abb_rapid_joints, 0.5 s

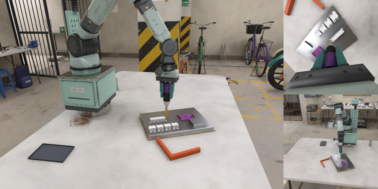R joints 22 39 22 115 -27 31 -64, 433 -72 919, -1 -1 -100, -99 12 1, 33. Camera 550 -932 1271, -25 89 -37, 97 26 -2
MoveAbsJ [22.3,39.0,21.5,114.7,-27.0,31.4,-64.3], vmax, fine, tool0;
g_MoveTo 32.9;

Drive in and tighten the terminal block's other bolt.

MoveAbsJ [22.0,39.4,21.1,114.8,-27.3,30.7,-64.0], vmax, fine, tool0;
g_MoveTo 0.7;
